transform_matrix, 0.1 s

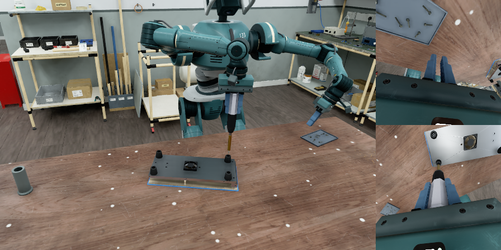R 499 -146 257, 0 0 -100, -35 -94 0, 29. L 396 297 91, -14 -42 -90, 51 -80 30, 11. Base. Camera 1293 -551 656, -85 26 -47, 29 96 1
right matrix: 0.938 -0.348 0.001 0.499 -0.348 -0.938 -0.003 -0.146 0.002 0.003 -1.000 0.257; gripper: 0.029
left matrix: 0.847 0.514 -0.137 0.396 0.421 -0.805 -0.418 0.297 -0.325 0.296 -0.898 0.091; gripper: 0.011
base: 0.000 0.000 0.000

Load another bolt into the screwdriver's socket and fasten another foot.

right matrix: 0.938 -0.348 0.002 0.499 -0.348 -0.938 -0.003 -0.145 0.003 0.003 -1.000 0.258; gripper: 0.000
left matrix: 0.634 0.769 -0.082 0.391 0.725 -0.629 -0.281 0.332 -0.267 0.119 -0.956 0.086
